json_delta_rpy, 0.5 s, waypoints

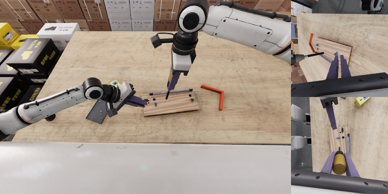R 447 -106 206, 0 1 -100, 100 -8 0, 34. L 408 15 82, 17 -65 -74, -36 66 -66, 9. Base. Camera 138 1 595, 52 1 -86, 1 -100 0

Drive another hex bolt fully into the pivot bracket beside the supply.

{"right": {"position": {"x": 1.2, "y": 45.7, "z": -2.0}, "rotation": {"roll": 0.3, "pitch": 0.1, "yaw": -40.8}, "grip": 0.19}, "left": {"position": {"x": -19.9, "y": 105.4, "z": -2.5}, "rotation": {"roll": 20.6, "pitch": -13.9, "yaw": -35.3}}, "base": {"forward": 0.0, "left": -0.2, "turn_left": 0.0}}
